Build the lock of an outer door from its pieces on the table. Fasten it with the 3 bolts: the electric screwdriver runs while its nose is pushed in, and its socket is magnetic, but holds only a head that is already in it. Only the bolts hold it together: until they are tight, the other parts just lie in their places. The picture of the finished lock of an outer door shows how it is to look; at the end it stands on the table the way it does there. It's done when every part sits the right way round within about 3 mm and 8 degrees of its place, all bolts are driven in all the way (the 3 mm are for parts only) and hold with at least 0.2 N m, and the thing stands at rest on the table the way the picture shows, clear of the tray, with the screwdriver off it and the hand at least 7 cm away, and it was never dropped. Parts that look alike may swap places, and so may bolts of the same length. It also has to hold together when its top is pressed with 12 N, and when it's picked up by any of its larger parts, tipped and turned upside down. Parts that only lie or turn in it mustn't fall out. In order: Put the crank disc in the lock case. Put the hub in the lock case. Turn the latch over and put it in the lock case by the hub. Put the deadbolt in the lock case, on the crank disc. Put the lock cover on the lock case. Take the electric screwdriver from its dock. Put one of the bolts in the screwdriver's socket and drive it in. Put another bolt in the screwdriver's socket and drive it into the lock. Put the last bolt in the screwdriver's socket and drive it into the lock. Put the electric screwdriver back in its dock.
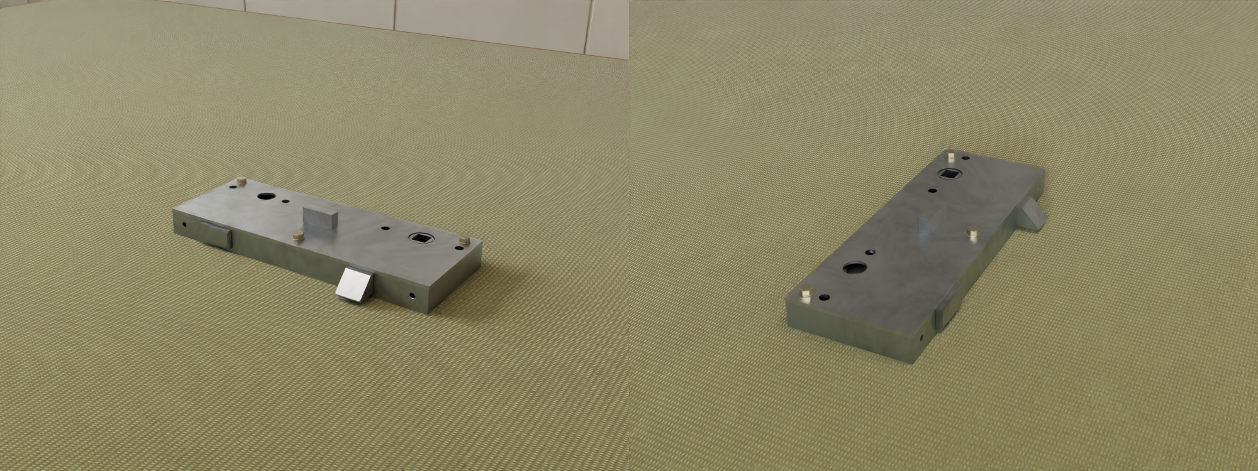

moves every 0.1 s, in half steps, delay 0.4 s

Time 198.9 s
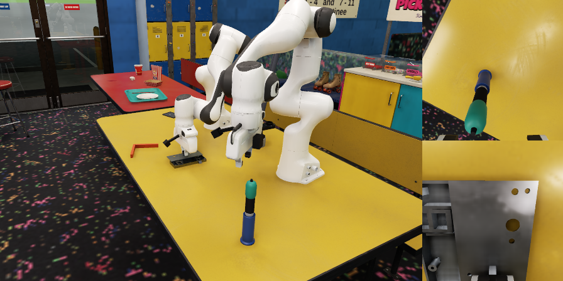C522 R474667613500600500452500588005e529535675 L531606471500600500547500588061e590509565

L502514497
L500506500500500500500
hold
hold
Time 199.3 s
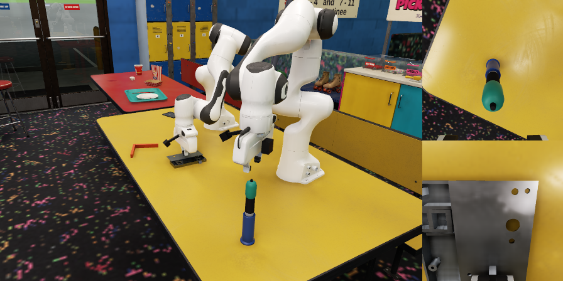C522 R474667613500600500452500588005e529535675 L535606462500600499552500585061e589510560

hold
hold
hold
hold
hold
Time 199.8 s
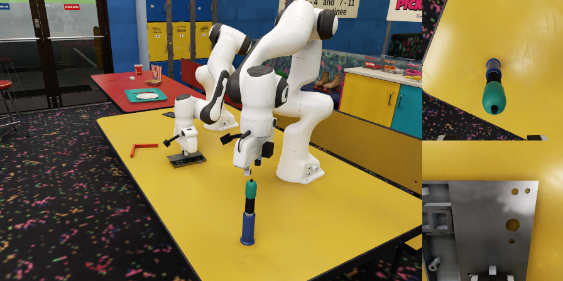C522 R474667613500600500452500588005e529535675 L536608462500600499552500585061e589510559

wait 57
R502498497
R504498490
R508498484e512508496
R514498478
R516498474
R515498472
R512500477
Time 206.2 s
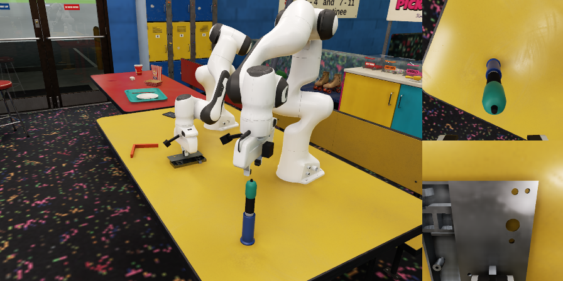C522 R474666612500600500452500588005e529535675 L536608462500600499552500585061e589510559

R508502484
R504504490
hold
hold
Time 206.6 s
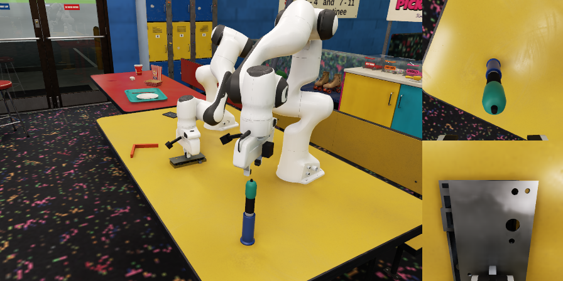C522 R478666606500600500452500588005e531538674 L536608462500600499552500585061e589510559

hold
hold
R500500500
hold
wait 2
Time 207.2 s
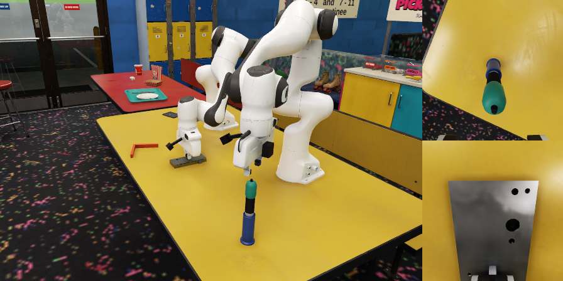C522 R478667605500600500452500588005e531539673 L536608462500600499552500585061e589510559

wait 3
R501500498
hold
R500502500
R500504500
R500504500
hold
R500500500500502500500
hold
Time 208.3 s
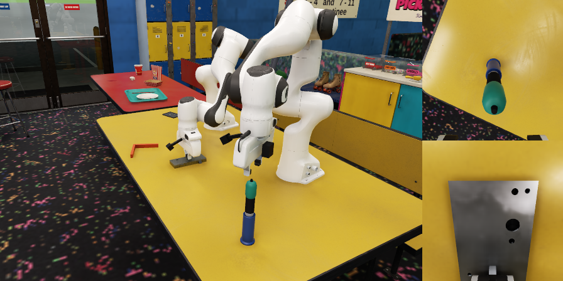C522 R478668604500600500452500588005e531539672 L536608462500600499552500585061e589510559

hold
hold
hold
hold
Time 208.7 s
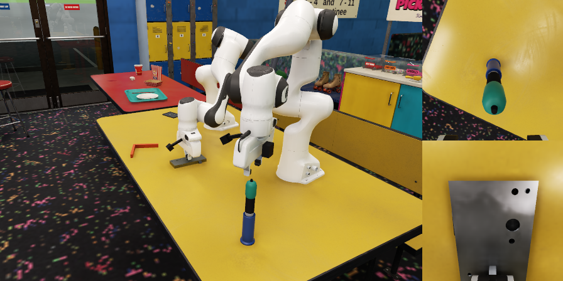C522 R478668604500600500453500588005e531540672 L536608462500600499552500585061e589510559

hold
R500502500500500500514
R500502500500500500511
hold
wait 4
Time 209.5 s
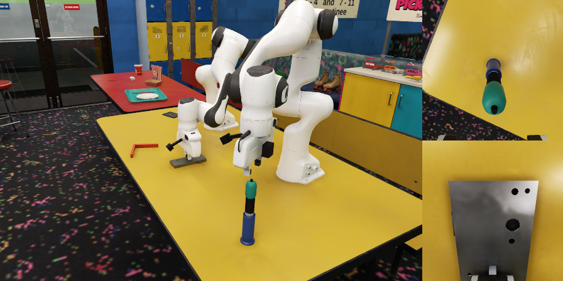C522 R478668604500600500453500588009e531540672 L536608462500600499552500585061e589510559

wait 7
R500498500500500500540
R500496500500500500540
R500494500500500500540
R500496500500500500540
R500498500500500500540
R500500500500500500540
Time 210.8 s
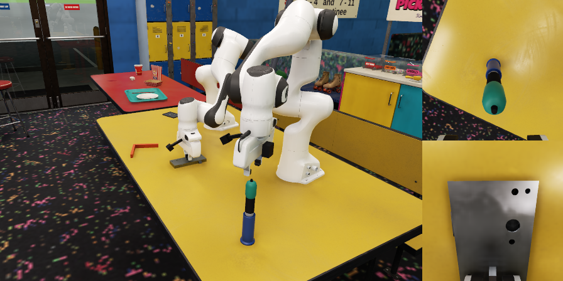C522 R478668604500600500453500588016e531539672 L536608462500600499552500585061e589510559

R500500500500500500540
R497500498500500500540
R489502495
R482502491
